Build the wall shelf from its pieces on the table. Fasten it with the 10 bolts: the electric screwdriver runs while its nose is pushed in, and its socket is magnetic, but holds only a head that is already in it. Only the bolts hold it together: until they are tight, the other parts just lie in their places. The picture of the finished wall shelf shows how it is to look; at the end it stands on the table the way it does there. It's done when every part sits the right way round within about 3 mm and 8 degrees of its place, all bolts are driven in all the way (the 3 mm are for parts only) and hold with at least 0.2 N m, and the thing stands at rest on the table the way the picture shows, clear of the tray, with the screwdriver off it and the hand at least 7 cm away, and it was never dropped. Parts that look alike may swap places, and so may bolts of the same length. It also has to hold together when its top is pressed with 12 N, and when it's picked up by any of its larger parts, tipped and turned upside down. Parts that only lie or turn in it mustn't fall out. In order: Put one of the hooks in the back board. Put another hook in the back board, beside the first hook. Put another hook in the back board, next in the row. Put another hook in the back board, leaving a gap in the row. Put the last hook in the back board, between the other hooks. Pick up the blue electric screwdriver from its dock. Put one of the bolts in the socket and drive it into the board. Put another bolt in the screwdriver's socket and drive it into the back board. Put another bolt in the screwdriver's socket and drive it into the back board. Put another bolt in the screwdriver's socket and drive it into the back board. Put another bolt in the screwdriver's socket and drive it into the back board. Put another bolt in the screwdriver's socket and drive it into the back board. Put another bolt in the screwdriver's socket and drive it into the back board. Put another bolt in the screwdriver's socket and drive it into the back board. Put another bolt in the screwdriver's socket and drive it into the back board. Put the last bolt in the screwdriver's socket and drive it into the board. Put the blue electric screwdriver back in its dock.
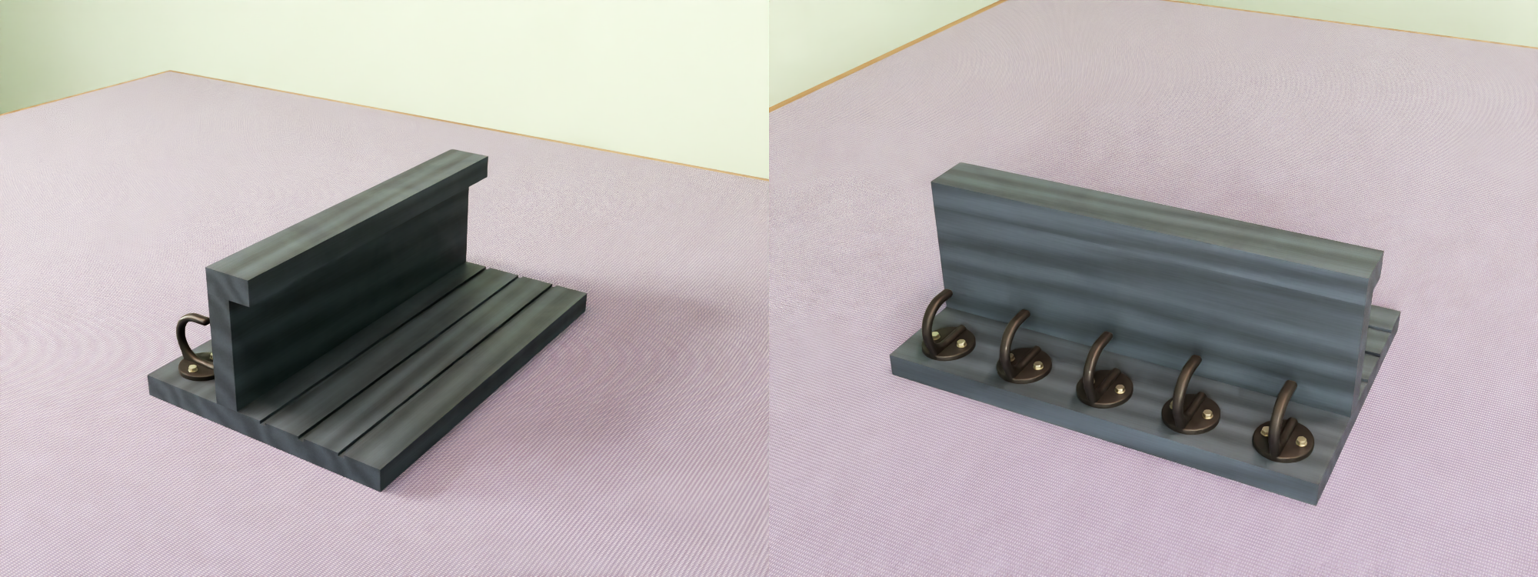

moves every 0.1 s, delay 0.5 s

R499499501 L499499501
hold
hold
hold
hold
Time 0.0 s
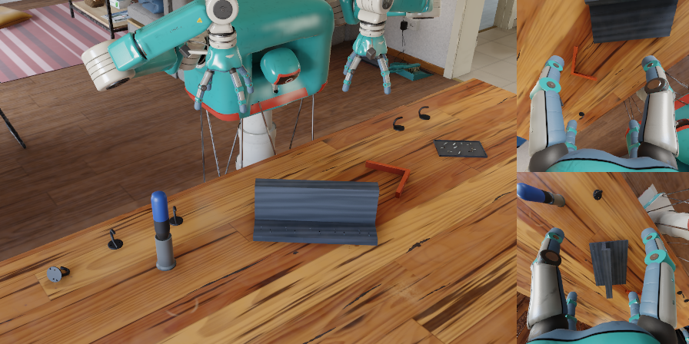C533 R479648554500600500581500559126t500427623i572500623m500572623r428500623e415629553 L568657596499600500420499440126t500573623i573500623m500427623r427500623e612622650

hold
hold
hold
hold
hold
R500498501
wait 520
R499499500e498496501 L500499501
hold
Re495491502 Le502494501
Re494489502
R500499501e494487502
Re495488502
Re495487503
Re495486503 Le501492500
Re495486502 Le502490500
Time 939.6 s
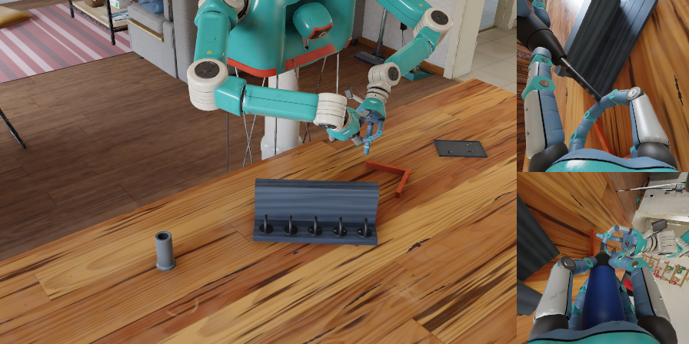C533 R557683576536562570581442510028t500480623i520500622m500521623r478500622e469644560 L569705599464562431412501547000t500505611i586500617m500494611r410500614e634654690

R500497501i459503465m501457464r540503467
Ri459503465m501457464r540503467
Ri459503465m501457464r540503467
R499497501500499499500i459503466m501457464r540503468
R499497501498495495500i459503466m501457465r540503468
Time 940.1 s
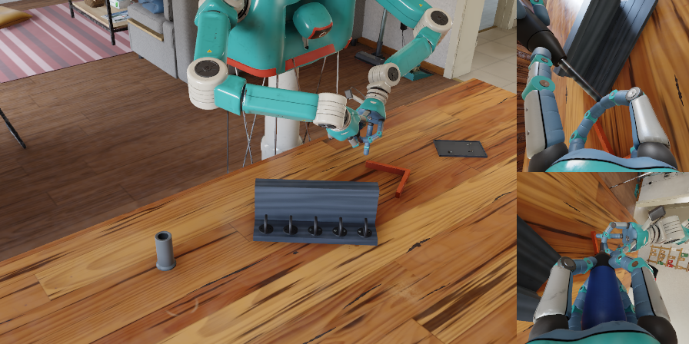C533 R557683576536562570587451499028t500480623i520500622m500521623r478500622e469643560 L569705599464563431412501547000t500505610i586500617m500496610r410500614e634654690

R499497501495491489500i459503466m501457464r540503468
R499497501493489486500i459503466m501457464r540503468
R499496501493488486500i459503466m501457464r540503468e499500500
R499497501493488487500i459503466m501457464r540503468
R500498500493488487500i459503466m501457464r540503468 L500498501
R499498500494488486500i459503466m501457464r540503468 L500499501
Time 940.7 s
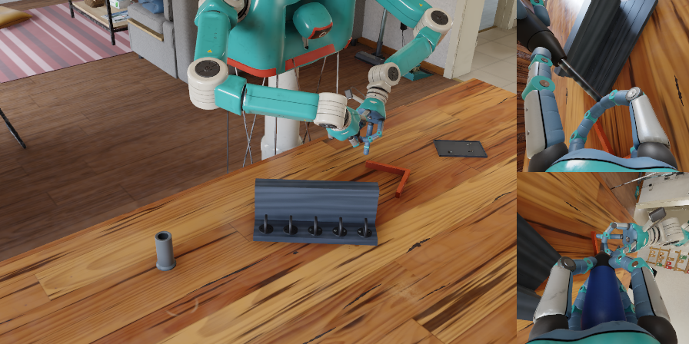C533 R557683576536562570585448502028t500480623i520500622m500521623r478500622e469643560 L569705599464562431412501547000t500505610i586500617m500496610r410500614e634654690

R499498500494489486500i459503466m501457464r540503468 L499498501
R499498501493489486500i459503466m501457464r540503468 L499499501
R499497501493488487500i459503466m501457464r540503468
R499496501494488487500i459503466m501457464r540503468
R500496501494488486500i459503466m501457464r540503468
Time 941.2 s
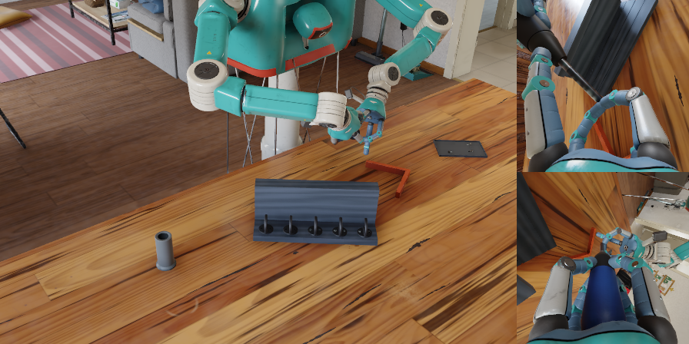C533 R557683576535562570566431528028t500480623i520500622m500521623r478500622e469645560 L569705599464562431412501547000t500505610i586500617m500496610r410500614e634654690

R500497501493488486500i459503466m501457464r540503468
R500498501493489487500i459503466m501457464r540503468 L500497501
R500499501494489486500i459503466m501457464r540503468 L500498500
R499499500494488486500i459503466m501457464r540503468 L499499500
R499498501493488487500i459503466m501457464r540503468e500501500 L499498501
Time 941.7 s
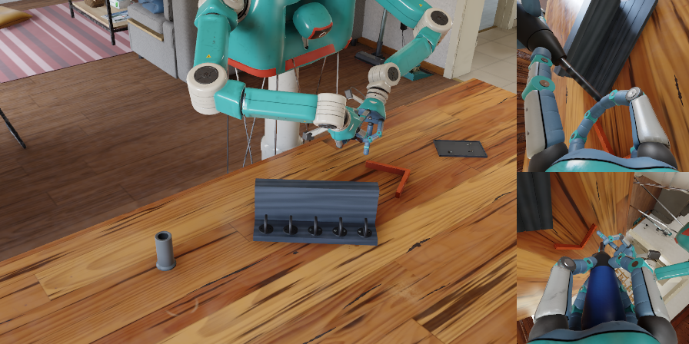C533 R557683576536562570538422549028t500480623i520500622m500521623r478500622e469647561 L569705599464562431412501547000t500505610i586500617m500496610r410500614e634655691

R499497502494489487500i459503465m501457463r540503467 L499497501
R500497502496493491500i459503466m501457464r540503468
Ri459503466m501457464r540503468
Ri459503466m501457464r540503468
Ri459503466m501457464r540503468
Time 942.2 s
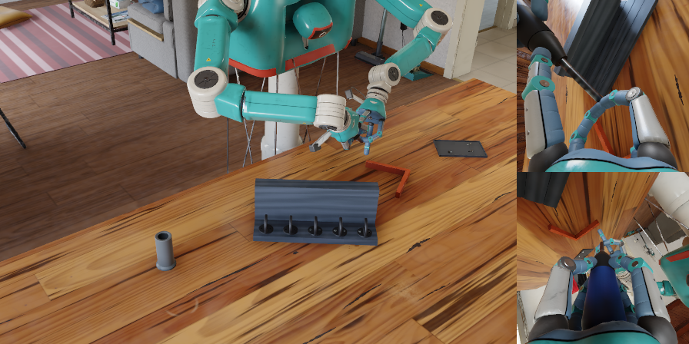C533 R557684576536561570505424564028t500480623i520500622m500521623r479500622e470650563 L570705599464562431412501547000t500505610i586500617m500496610r410500614e634655690

Ri459503466m501457464r540503468
Ri459503466m501457464r540503468
R499498501i459503466m501457464r540503468
Ri459503466m501457464r540503468
Ri459503466m501457464r540503468
Ri459503466m501457464r540503468
Ri459503466m501457464r540503468
Ri459503466m501457464r540503468
Ri459503466m501457464r540503468
Ri459503466m501457464r540503468
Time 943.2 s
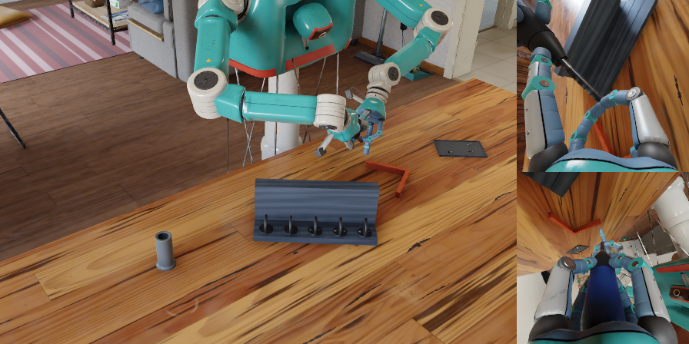C533 R557684576536562570489428569028t500480623i520500622m500521623r479500622e469650563 L570705600464562431412501547000t500505610i586500617m500496610r410500614e634655691

Ri459503466m501457464r540503468
Ri459503466m501457464r540503468
Ri459503466m501457464r540503468
Ri459503466m501457464r540503468
Ri459503466m501457463r540503468
Ri459503466m501457463r540503468
Ri459503466m501457464r540503468
Ri459503466m501457464r540503468
Ri459503466m501457463r540503468
Ri459503466m501457463r540503468
Ri459503466m501457463r540503468
Ri459503466m501457464r540503468
Ri459503466m501457464r540503468
Ri459503466m501457463r540503468
Ri459503466m501457463r540503468
Ri459503466m501457463r540503468
Ri459503466m501457463r540503468
Ri459503466m501457463r540503468
Ri459503466m501457463r540503468
Ri459503466m501457463r540503468
Ri459503466m501457463r540503468
Ri459503466m501457463r540503468
Ri459503466m501457463r540503468
Ri459503466m501457463r540503468
Ri459503466m501457463r540503468
Ri459503466m501457463r540503468
Ri459503466m501457463r540503468
Ri459503466m501457463r540503468
Ri459503466m501457463r540503468
Ri459503466m501457463r540503468
Ri459503466m501457463r540503468
Ri459503466m501457463r540503468
Ri459502466m501457463r540503468
Ri459502466m501457463r540503468
Ri459502466m501457463r540503468
Ri459502466m501457463r540503468
Ri459502466m501457463r540503468
Ri459502466m501457463r540503468
Ri459502466m501457463r540503468
Ri459502466m501457463r540503468
Ri459502466m501457463r540503468
Ri459502466m501457463r540503468
Ri459502466m501457463r540503468
Ri459502466m501457463r540503468
Ri459502466m501457463r540503468
Ri459502466m501457463r540503468
Ri459502466m501457463r540503468
Ri459502466m501457463r540503468
Ri459502466m501457463r540503468
Ri459502466m501457463r540503468
Ri459502466m501457463r540503468
Ri459502466m501457463r540503468
Ri459502466m501457463r540503468
Ri459502466m501457463r540503468
Ri459502466m501457463r540503468
Ri459502466m501457463r540503468
Ri459502466m501457463r540503468
Ri459502466m501457463r540503468
Ri459502466m501457463r540503468
Ri459502466m501457463r540503468
Ri459502466m501457463r540503468
Ri459502466m501457463r540503468 L499499500i501500499r499500499
Ri459502466m501457463r540503468 Lt500502500i504500497m500498500r497500498
Ri459502466m501457463r540503468 Lt500505501i509500494m500494501r497500497
Ri459502466m501457463r540503468 Lt500507501i509500493m500493501
Ri459502465m502457463r540503468 Lt500506501i507500494m500493501r495500496
Ri459502465m502457463r540503468 Lt500504501m500496501
Ri459502465m502457463r540503468 Lt500501500m500497501
Ri459502465m502457463r540503468 Lm500499501r499500499
R498495498i459502465m502457463r540503468
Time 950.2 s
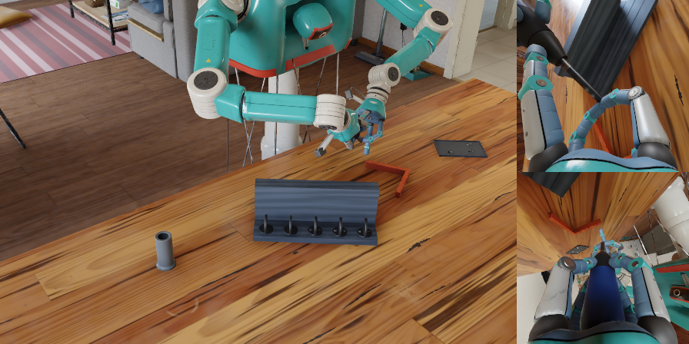C533 R557684576536562570489428569028t500480623i520500622m500521623r479500622e469650563 L570705599464562431412501547001t500508610i591500613m500493610r408500613e634655691

R495491491i459502465m502457463r540503468 Lm500501500
R491488484i459502465m502457463r540503468
R489489478i459502465m502457463r540503468
R484491473498500501500i459502465m502457463r540503468 L501496503
R477493470493499503500i459502465m502457463r540503468 L505491509
R471490470487499506500i459502465m502457463r540503468e485477494 L512490515502501497500
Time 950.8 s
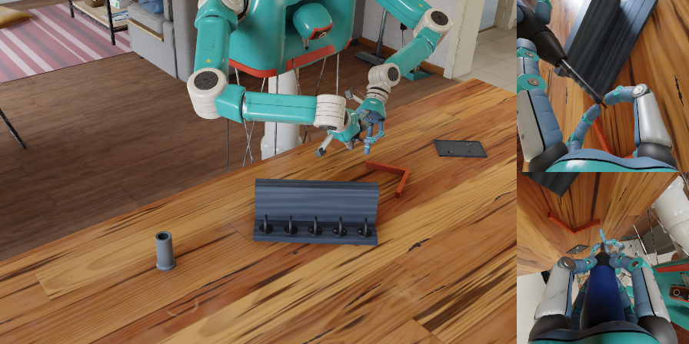C533 R557684576536561570488428569028t500480623i520500622m500521623r479500622e469650563 L569705599464562431412501547011t500512611i596500608m500487611r404500609e634655690

R465482472481499508500i459502465m502457463r540503468 L524497518505504492500
R462476473477499510500i459502465m502457463r540503468 L534505518506507488500t500499499m500501499
R462475474476498511500i459502465m502457463r540503468 L539509520508509486500t500494496i499500501m500509494r503500502e517452498
R462476474476498512500i459502465m502457463r540503468 L541511522509511485500t500489491i497500503m500517486r505500504
R462477473476498512500i459502465m502457463r540503468 L541511521510511485500t500485487i495500504m500522479r505500504
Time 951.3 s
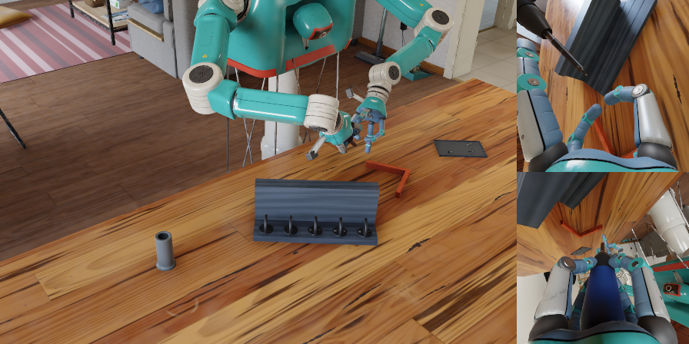C533 R549680563534565567490431572028t500480623i520500622m500521623r479500622e467646561 L570704601464562431412501547010t500512611i596500608m500488611r404500608e635654692

R464479475476498511500i459502465m502457463r540503468 L540511522510511486500t500489492i495500504m500515487r505500504
R468485478479499510500i459502465m502457463r540503468e483476505 L542511522510512487500t500492496i495500504m500513491r505500504
R475498483483499508500i459502465m502457463r540503468 L542511522511512487500t500493497i495500504m500512492r505500504e494464487
R485520490490499505500i459502465m502457463r540503468e492501503 L542511519511512487500t500504504i505500496m500495504r493500495
R493537497496499503500i459502465m502457463r540503468 L541513520512513488500
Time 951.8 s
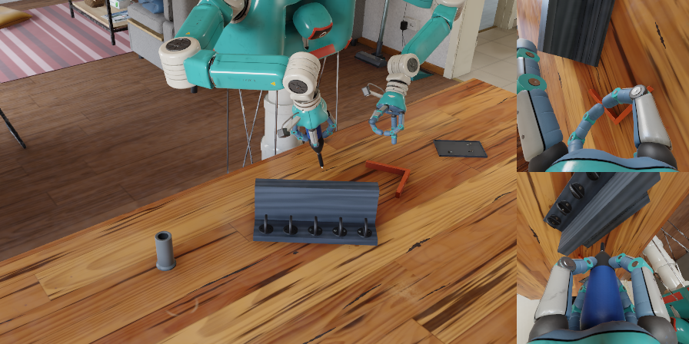C533 R529670547518592535498465594028t500480623i520500622m500521623r479500622e454628559 L589708612471578444421513559000t500507607i596500609m500496606r406500610e644633693

R499538501i459502465m502457463r540503468 L541509518511514489500m500495503
R500537505i459502465m502457463r540503468 L541511521512514490500
R500530507i459502465m502457463r540503468 L542510520512514490500
R500524507i459502465m502457463r540503468 L542511520512513491500r498500498
R501518505i459502465m502457463r540503468 L540511520512512492500
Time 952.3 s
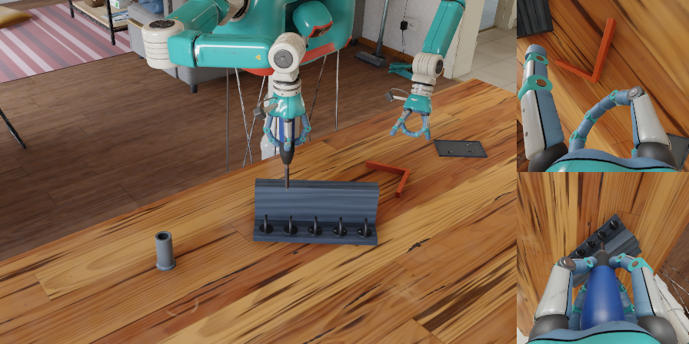C533 R513670535501600501498499600028t500480623i520500622m500521623r478500622e446620561 L613715624482592466440517578000t500505608i590500614m500496608r411500614e643614687

R502512504i459502465m502457463r540503468 L534513518510511494500
R501504502i459502465m502457463r540503468 L524518512506507496500
Ri459502465m502457463r540503468 L516520507503503498500
Ri459502465m502457463r540503468 L509518505
Ri459502465m502457463r540503468 L504513503
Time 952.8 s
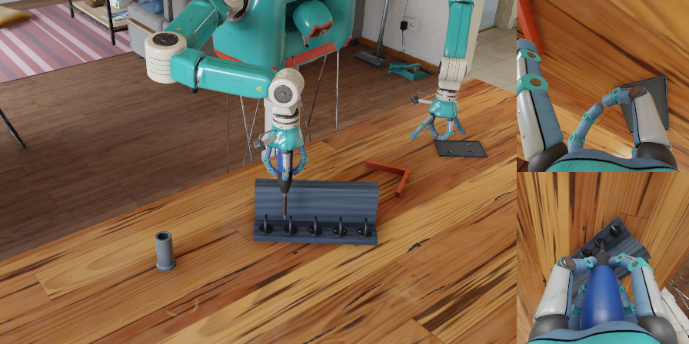C533 R513690537500600500498500600028t500480623i520500622m500521623r478500622e446628562 L637722634495599491464507593004t500509611i596500609m500491611r405500610e645617691

Ri459502465m502457463r540503468 L500506501
Ri459502465m502457463r540503468
Ri459502465m502457463r540503468
R500497501i459502465m502457463r540503468
Ri459502465m502457463r540503468 L500498501
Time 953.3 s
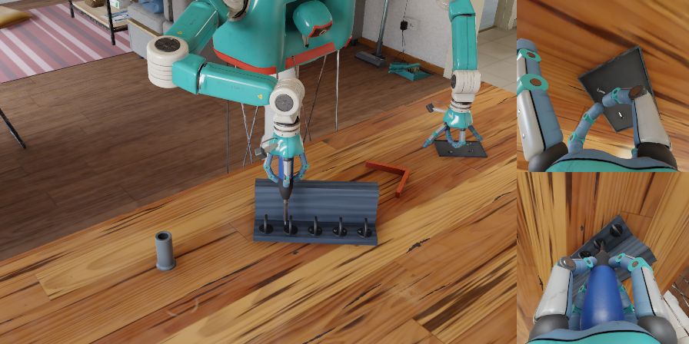C533 R514694538500600500498500600028t500480623i520500622m500521623r478500622e447630562 L650732641500600502475498597004t500509611i596500609m500491611r406500610e644627691

Ri459502465m502457463r540503468
Ri459502465m502457463r540503468
Ri459502465m502457463r540503468
Ri459502465m502457463r540503468
Ri459502465m502457463r540503468
Ri459502465m502457463r540503468
Ri459502465m502457463r540503468
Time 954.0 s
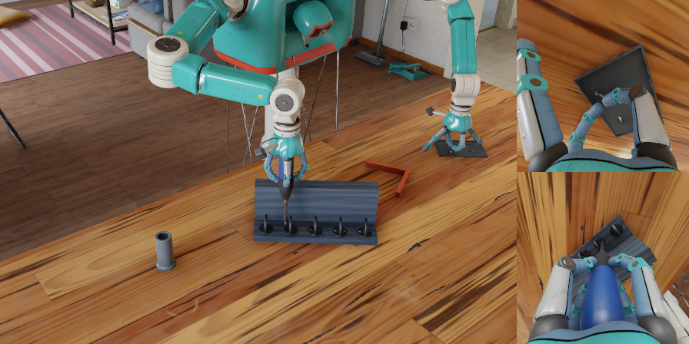C533 R514694538500600500498500600028t500480623i520500622m500521623r478500622e447630562 L650734641501600502475499597004t500509611i596500609m500491611r406500610e644629691

Ri459502465m502457463r540503468
Ri459502465m502457463r540503468
Ri459502465m502457463r540503468
Ri459502465m502457463r540503468
Ri459502465m502457463r540503468
Ri459502465m502457463r540503468
Ri459502465m502457463r540503468
Ri459502465m502457463r540503468
Ri459502465m502457463r540503468
Ri459502465m502457463r540503468
Ri459502465m502457463r540503468
Ri459502465m502457463r540503468
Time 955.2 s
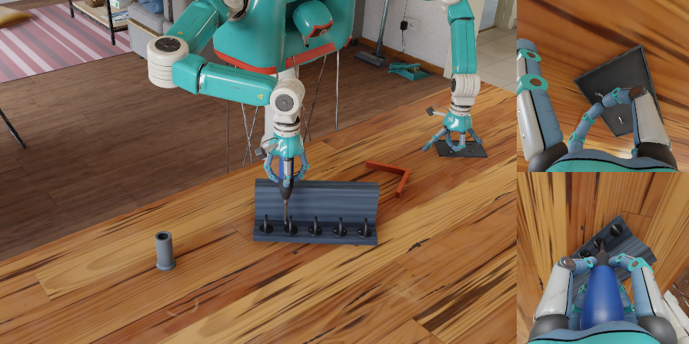C533 R514694538500600500498500600028t500480623i520500622m500521623r478500622e447630562 L650734641501600502475499597004t500509611i596500609m500491611r406500610e644629691

Ri459502465m502457463r540503468
Ri459502465m502457463r540503468
Ri459502465m502457463r540503468
Ri459502465m502457463r540503468
Ri459502465m502457463r540503468
Ri459502465m502457463r540503468
Ri459502465m502457463r540503468
Ri459502465m502457463r540503468
Ri459502465m502457463r540503468
R500499501i459502465m502457462r540503468
R500501501i459502465m502457462r540503468
R500501502500501500500i459502465m502457463r540503468
R500500502i459502465m502457463r540503468
R500500501i459502465m502457463r540503468
R499500500i459502465m502457462r540503468
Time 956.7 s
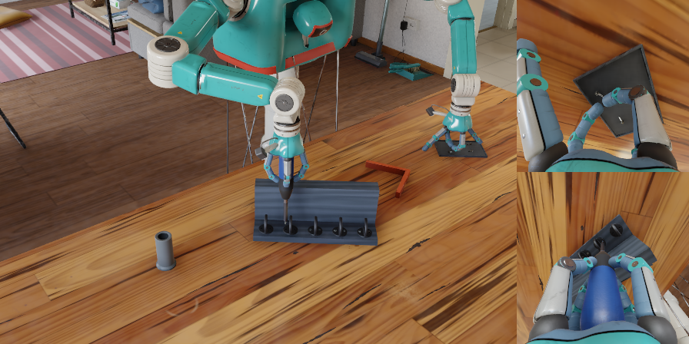C533 R514694538500600500498500600028t500480623i520500622m500521623r478500622e447630562 L650734641501600502475499597004t500509611i596500609m500491611r406500610e644629691

R499499501i459502465m502457462r540503468
R499498501i459502465m502457463r540503468
R500498501i459502465m502457463r540502468
Ri459502465m502457463r540503468
Ri459502465m502457462r540503468
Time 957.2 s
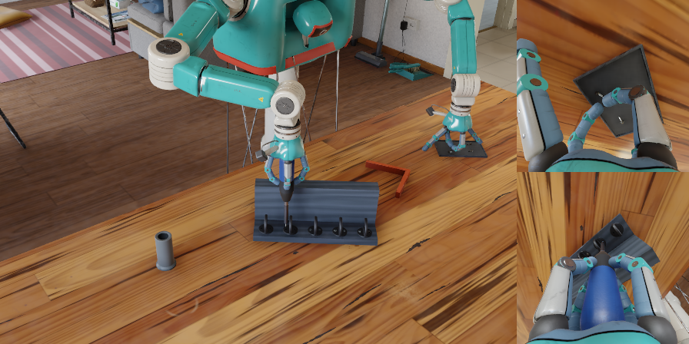C533 R515696538500600500499500600028t500480623i520500622m500521623r478500622e447632562 L650734641501600502475499597004t500509611i596500609m500491611r406500610e644629691

Ri459502465m502457462r540503468
Ri459502465m502457463r540503468
Ri459502465m502457463r540502468
Ri459502465m502457463r540502468
Ri459502465m502457462r540502468
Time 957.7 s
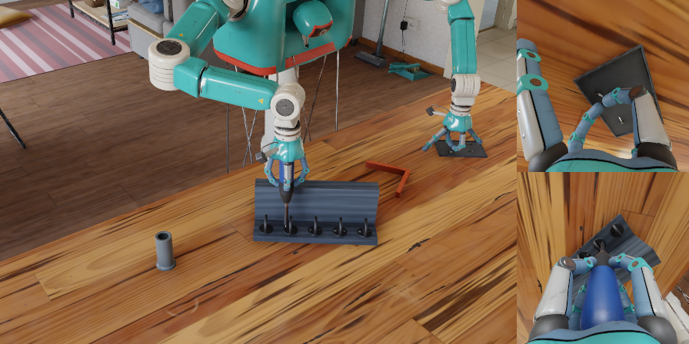C533 R515697538500600500499500600028t500480623i520500622m500521623r478500622e447632562 L650734641501600502475499597004t500509611i596500609m500491611r406500610e644629691

Ri459502465m502457462r540503468
Ri459502465m502457463r540502468
Ri459502465m502457463r540502468
Ri459502465m502457463r540502468
Ri459502465m502457462r540502468
Ri459502465m502457462r540502468
Ri459502465m502457463r540502468
Ri459502465m502457463r540502468
Ri459502465m502457462r540502468
Ri459502465m502457462r540502468
Ri459502465m502457463r540502468
Ri459502465m502457463r540502468
Ri459502465m502457462r540502468
Ri459502465m502457462r540502468
Ri459502465m502457463r540502468
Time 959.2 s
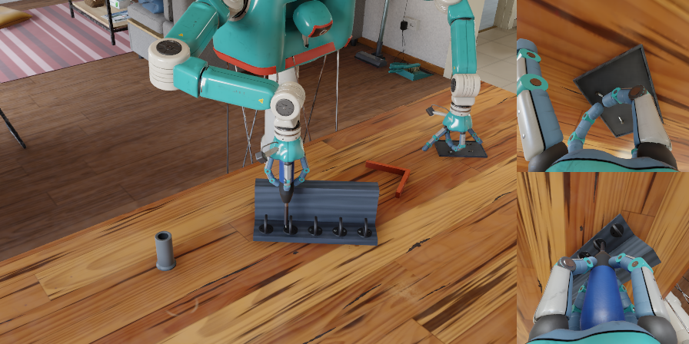C533 R515697538500600500499500600028t500480623i520500622m500521623r478500622e447632562 L650734641501600502475499597004t500509611i596500609m500491611r406500610e644629691

Ri459502465m502457463r540502468
Ri459502465m502457462r540502468
Ri459502465m502457462r540502468
Ri459502465m502457462r540502468
Ri459502465m502457463r540502468
R500498501i459502465m502457463r540502468
R500500501i459502465m502457462r540502468
R499501502i459502465m502457462r540502468
R499501502i459502465m502457462r540502468
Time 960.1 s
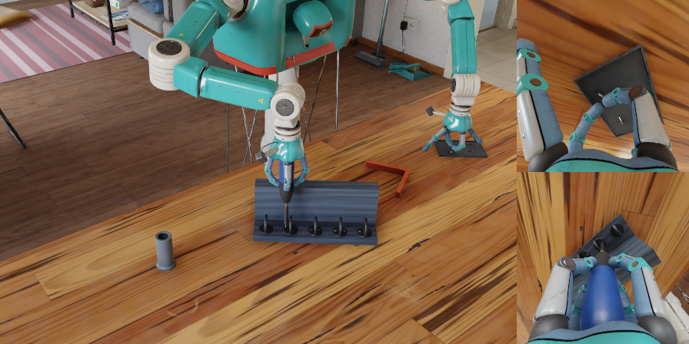C533 R515697538500600500499500600028t500480623i520500622m500521623r478500622e447632562 L650734641501600502475499597004t500509611i596500609m500491611r406500610e644629691

R499501502i459502465m502457463r540502468
R500502501i459502465m502457463r540502468
R500503501i459502465m502457463r540502468
R499504501i459502465m502457463r540502468
R499497501i459502465m502457463r540502468
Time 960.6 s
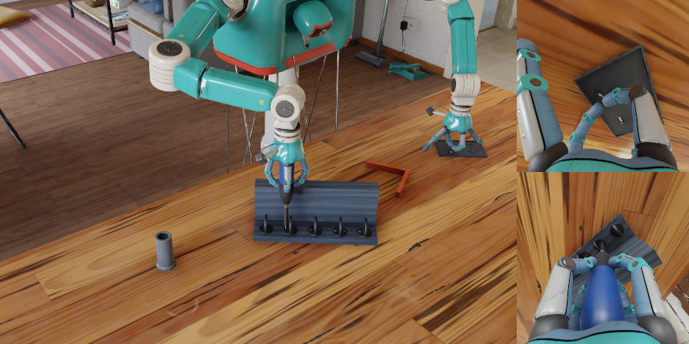C533 R515698538500600500499500600028t500480623i520500622m500521623r478500622e447632562 L650734641501600502475499597004t500509611i596500609m500491611r406500610e644629691

Ri459502465m502457463r540502468
R500495500i459502465m502457462r540502468
Ri459502465m502457462r540502468
Ri459502465m502457462r540502468
Ri459502465m502457462r540502468
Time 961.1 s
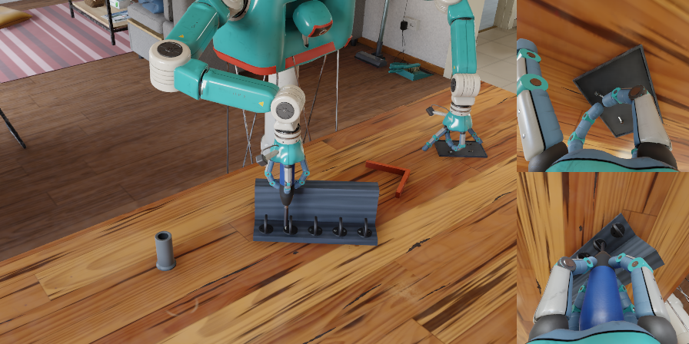C533 R515699538500600500499500600028t500480623i520500622m500521623r478500622e447633562 L650734641501600502475499597004t500509611i596500609m500491611r406500610e644629691

Ri459502465m502457462r540502468
Ri459502465m502457462r540502468
Ri459502465m502457462r540502468
R499497501i459502465m502457462r540502468
R499498500i459502465m502457462r540502468
R499500500500499500500i459502465m502457462r540502468
R499501501i459502465m502457463r540502468
R499500501i459502465m502457463r540502468
R499500501i459502465m502457463r540502469
R499501501i459502465m502457462r540502468
R499502501i459502465m502457463r540502468
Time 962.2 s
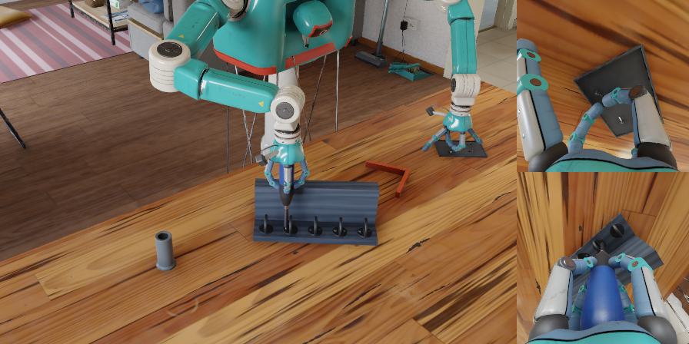C533 R515699538500600500499500600028t500480623i520500622m500521623r478500622e447633562 L650734641501600502475499597004t500509611i596500609m500491611r406500610e644629691

R499503501i459502465m502457463r540502468
R499503501500500500500i459502465m502457463r540502468
R499504501i459502465m502457463r540502468
Ri459502465m502457463r540502468
R499504502i459502465m502457463r540502468
Ri459502465m502457463r540502468
